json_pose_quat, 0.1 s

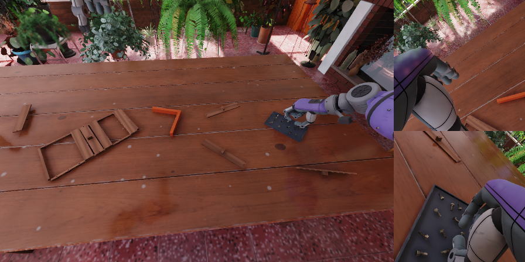R 580 -429 19, 7 5 -100, 79 61 9, 4, tips 17 33 106, 18 61 108, 7 43 74, -10 40 66. L 561 158 398, 0 0 -100, -100 0 0, 96, tips 15 12 123, 21 -106 124, 4 -106 125, -13 -107 122. Base. Head -5 50. Camera 181 -6 482, 64 -5 -77, -8 -100 0
{"right": {"position": [0.580, -0.429, 0.019], "rotation": [0.020, 0.442, 0.896, 0.039], "gripper": 0.004, "thumb": [0.017, 0.033, 0.106], "index": [0.018, 0.061, 0.108], "middle": [0.007, 0.043, 0.074], "ring": [-0.010, 0.040, 0.066]}, "left": {"position": [0.561, 0.158, 0.398], "rotation": [0.001, -0.707, 0.707, -0.001], "gripper": 0.096, "thumb": [0.015, 0.012, 0.123], "index": [0.021, -0.106, 0.124], "middle": [0.004, -0.106, 0.125], "ring": [-0.013, -0.107, 0.122]}, "base": [0.000, 0.000, 0.000], "head": [-0.084, 0.873]}

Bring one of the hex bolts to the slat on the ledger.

{"right": {"position": [0.579, -0.428, 0.018], "gripper": 0.005, "thumb": [0.017, 0.032, 0.106], "ring": [-0.010, 0.041, 0.066]}, "left": {"position": [0.561, 0.158, 0.397]}, "head": [-0.086, 0.872]}
